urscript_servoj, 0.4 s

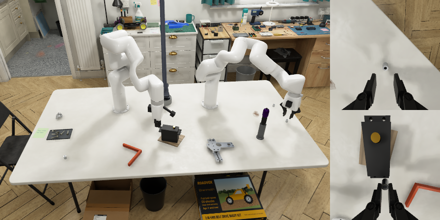R joints 49 3 -13 130 1 47 -37, 422 -68 896, 0 -1 -100, 95 -31 0, 14. L joints -16 36 -51 111 36 51 -134, 314 800 832, 0 0 -100, 75 66 0, 37. Camera 1769 -90 1938, -82 4 -58, 6 100 -2
servoj([0.8537, 0.0526, -0.2283, 2.2629, 0.0149, 0.8280, -0.6373]) # right
rq_move(216) # right
servoj([-0.2729, 0.6306, -0.8971, 1.9308, 0.6350, 0.8917, -2.3443]) # left
rq_move(150) # left

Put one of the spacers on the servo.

servoj([0.8482, 0.0620, -0.2304, 2.2628, 0.0271, 0.8131, -0.6538]) # right
rq_move(237) # right
